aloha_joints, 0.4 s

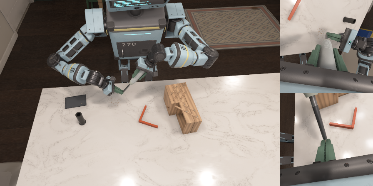R joints 68 55 -55 123 -87 62 -37, 398 -122 167, 0 70 -71, 100 0 0, 2. L joints 105 29 -70 118 -88 74 -91, 398 -19 304, 1 -55 -83, 0 -83 55, 32. Torso joints 440. Base. Camera 1159 -60 1166, -60 4 -80, 8 100 -1
[1.829, 0.501, -1.218, 2.060, -1.540, 1.297, -1.596, 0.29, 1.180, 0.967, -0.958, 2.143, -1.518, 1.078, -0.643, 0.02, 0.440, 0.000, 0.000, 0.000]

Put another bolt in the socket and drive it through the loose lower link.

[1.832, 0.497, -1.220, 2.058, -1.538, 1.303, -1.594, 0.01, 1.166, 0.966, -0.946, 2.146, -1.502, 1.050, -0.657, 0.00, 0.440, 0.000, 0.000, 0.000]
